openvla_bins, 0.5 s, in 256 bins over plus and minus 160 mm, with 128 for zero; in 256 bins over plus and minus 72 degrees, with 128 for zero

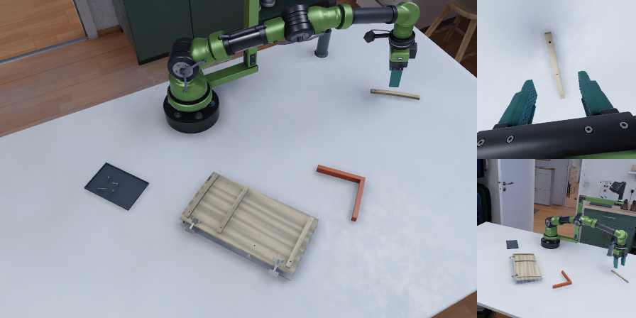R 478 -257 1276, 16 58 80, 21 -81 55, 61. Camera 967, 0 -59 -81

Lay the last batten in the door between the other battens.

129 128 131 128 128 128 158
